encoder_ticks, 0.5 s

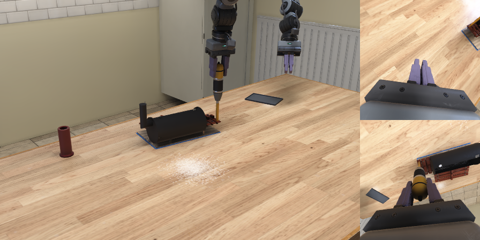R joints 81 26 -123 96 -55 -5 -7, 393 -146 231, -11 2 -99, -24 -97 0, 35. L joints 32 62 -86 97 -8 -6 -130, 409 249 173, 42 -48 -77, -76 -65 -1, 8. Torso joints 665. Base. Camera 1435 -1183 647, -71 59 -38, 64 77 -1
2973,2342,650,3142,1419,1990,1970,35,2416,2752,1069,3148,1957,1978,571,8,665,0,0,2048

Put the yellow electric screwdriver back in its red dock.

2979,2349,653,3153,1416,1990,1972,0,2417,2752,1070,3148,1957,1978,571,9,665,0,0,2048
